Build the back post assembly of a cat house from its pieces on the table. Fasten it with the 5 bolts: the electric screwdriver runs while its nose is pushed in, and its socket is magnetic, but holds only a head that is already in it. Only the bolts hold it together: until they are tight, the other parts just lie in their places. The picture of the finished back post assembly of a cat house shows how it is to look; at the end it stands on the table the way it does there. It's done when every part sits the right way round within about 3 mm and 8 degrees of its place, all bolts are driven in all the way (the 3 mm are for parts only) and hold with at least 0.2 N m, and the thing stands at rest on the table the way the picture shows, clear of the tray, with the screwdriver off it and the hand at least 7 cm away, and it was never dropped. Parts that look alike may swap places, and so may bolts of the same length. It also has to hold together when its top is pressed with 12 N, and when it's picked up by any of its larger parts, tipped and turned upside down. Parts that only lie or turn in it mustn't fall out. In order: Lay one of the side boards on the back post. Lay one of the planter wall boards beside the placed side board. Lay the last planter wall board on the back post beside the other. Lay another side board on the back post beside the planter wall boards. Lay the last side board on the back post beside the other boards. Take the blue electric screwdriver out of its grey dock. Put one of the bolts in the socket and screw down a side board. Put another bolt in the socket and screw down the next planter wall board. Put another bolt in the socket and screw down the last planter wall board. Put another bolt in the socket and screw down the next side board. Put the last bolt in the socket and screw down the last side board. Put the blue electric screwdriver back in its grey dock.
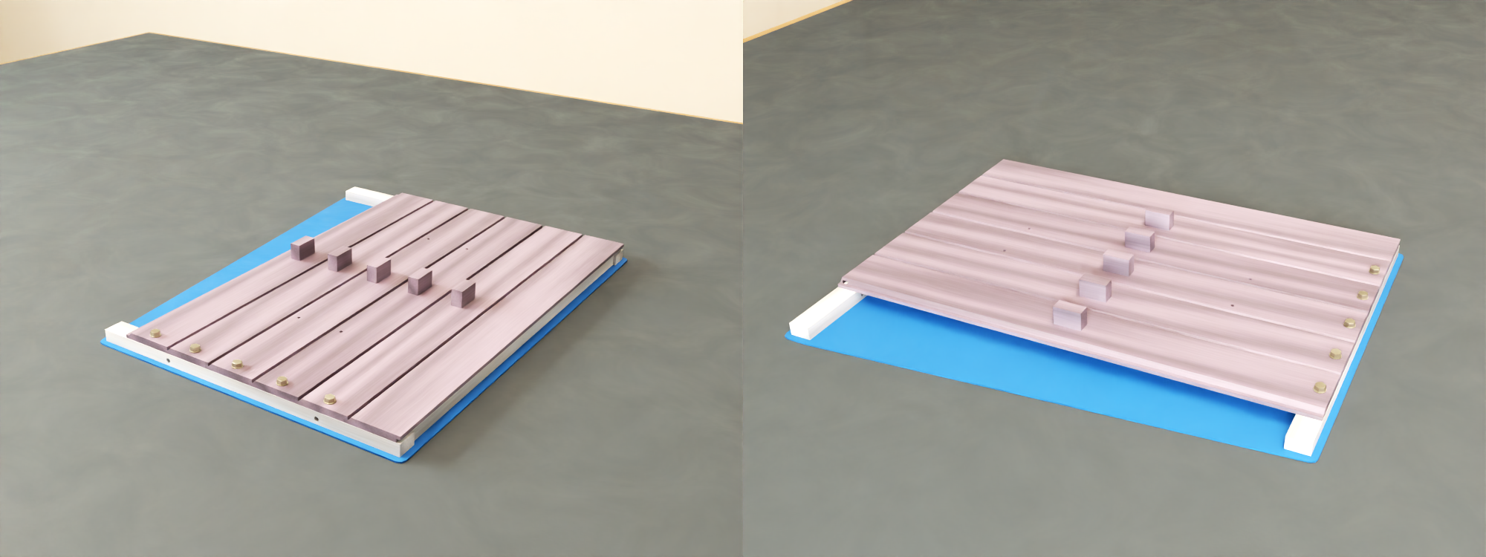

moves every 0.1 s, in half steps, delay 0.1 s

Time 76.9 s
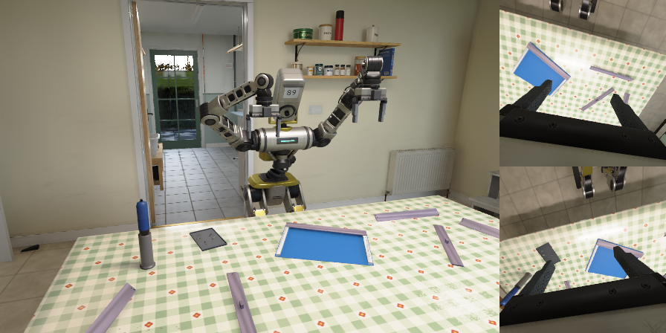C515 R515551552500600500597500526110e458530579 L619536551500600500597500526110e624515615

B564500501
B564500501
B562500500
B558500500
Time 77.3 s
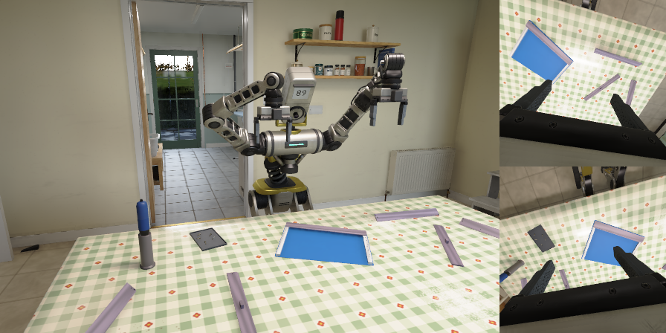C515 R523552522500600500597500526110e467530546 L628536522500600500596500526110e632515582

B550500500
B541500500
B530500500
B518500500
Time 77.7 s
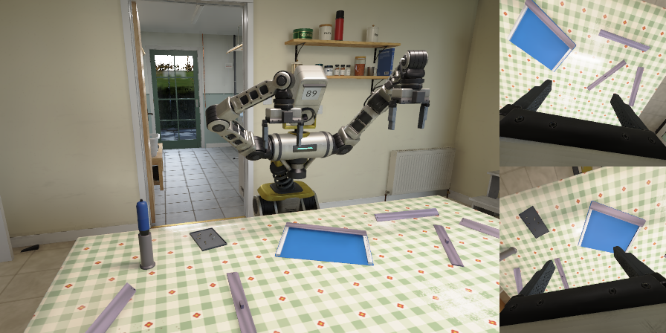C515 R528552503500600501597500526110e471530531 L633536503500600500597500526110e636515567

hold
hold
hold
hold
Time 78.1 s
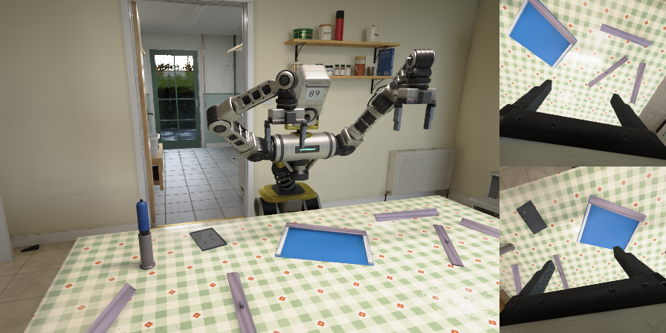C515 R529551500500600500597500526110e472530527 L634536499500600500597500526110e638515563

hold
hold
hold
hold
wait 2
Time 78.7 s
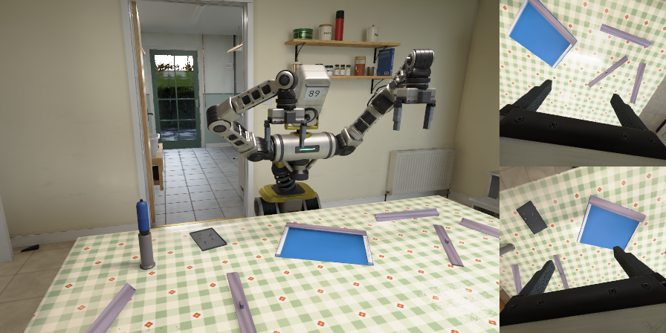C515 R530552499500600500597500526110e472530527 L634536499500600500597500526110e638515563

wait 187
L506504500500498500496
L514514500499494501500
L531530499496486502489
L551544501493476504500
L568556501492470506487
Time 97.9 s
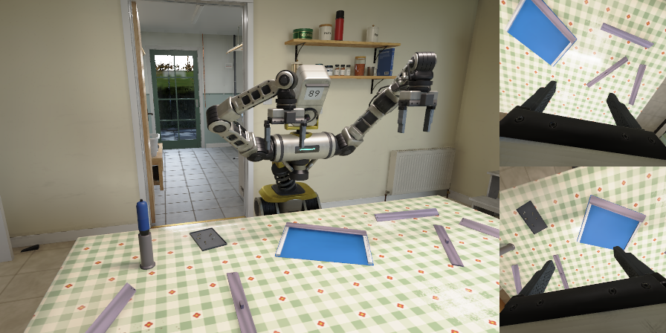C515 R529552499500600500597500526110e472530527 L637539499500600499595501531095e642516565

L575566499492468506500
L575572499490466505487
L574572504489464506500e570534539
L572570508490464507489e572544540
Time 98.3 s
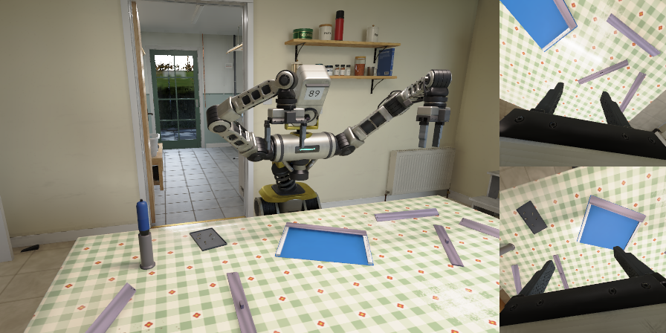C515 R530552499500600500597500526110e472530527 L652553499497600492585507552069e657520572

L571572515490464507500e571554542
L567574522489464506491
L560576532489464506500e565558559
L552574541489464506493
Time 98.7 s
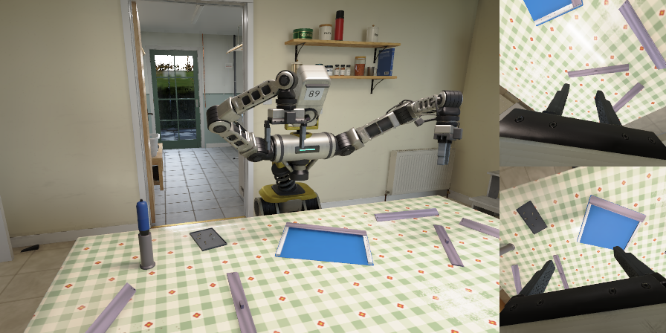C515 R530552499500600500597500526110e472530527 L669571503495598482565517574049e675533585

L550576549492464506500e553564572
L544572558492464506496
L540568565492466506500
L532564571490468505500
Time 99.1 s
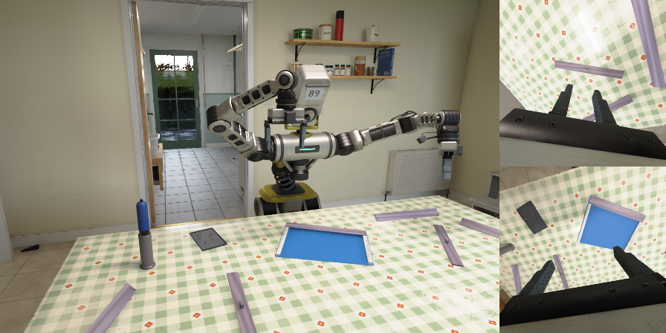C515 R530552499500600500597500526110e472530527 L678585512497597475545524586038e683543598

L522560576492468506500
L515560580492470506500
L512556583493472504500
L511554585493474504503
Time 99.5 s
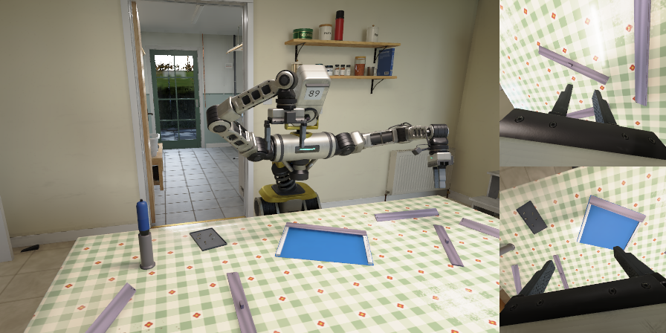C515 R530552499500600500597500526110e472530527 L684598528500594467522532592038e688560617

L511554587493474504500
L512556589495472506496e460588589
L511554587495472506500
L508554585495474506500
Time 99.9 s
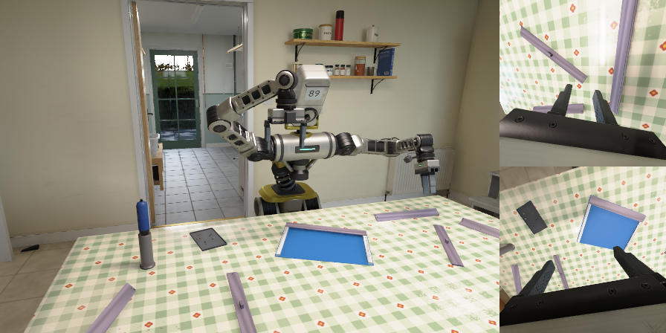C515 R530551499500600500597500526110e472529527 L686611549504592462499538592035e679585642

L505556582494476503500e430570577
L505556562496480502500
L505558530497488503500
L504552504500494503500e483514512
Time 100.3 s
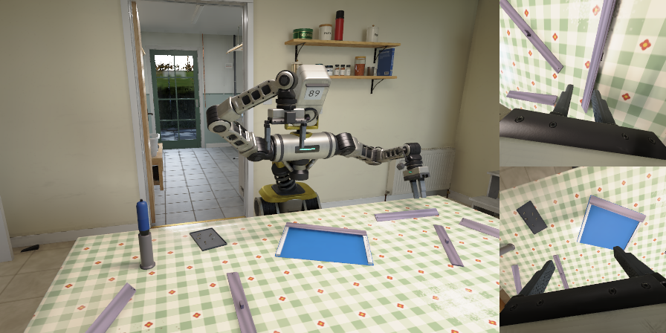C515 R529552499500600500597500526110e472530527 L688623564508591459484542589035e667595655

L501540493
L500524492
hold
hold
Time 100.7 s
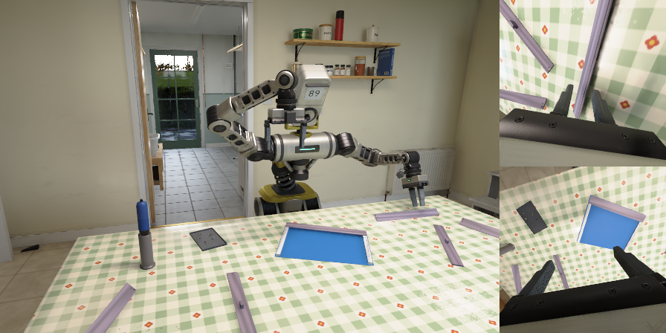C515 R530552499500600500597500526110e472529527 L688631563508591459482542589035e666596654

L500500500
hold
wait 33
L501504499499500499494
L501510496
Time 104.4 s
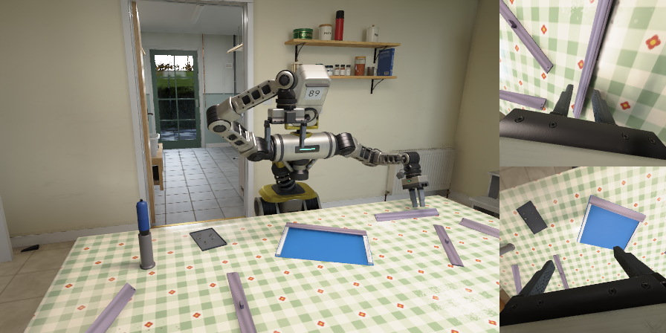C515 R530552499500600500597500526110e472529527 L688631563508591459482542589035e666596654

L501518493
L502524489
L502526489
L504522490e504504493
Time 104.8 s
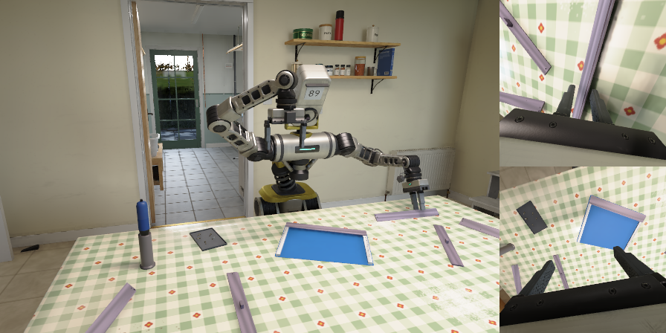C515 R530552499500600500597500526110e472529527 L688635561508591459482542589029e667596654

L503512494500500500471
L500502497
L500496500
hold
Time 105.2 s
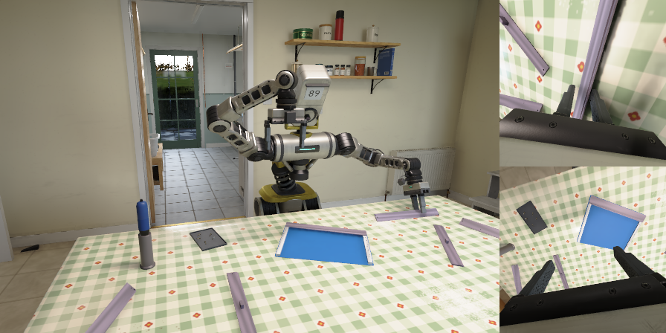C515 R530552499500600500597500526110e472530527 L689637560509591458482542589029e668596653

L500498500
L500498500
hold
hold
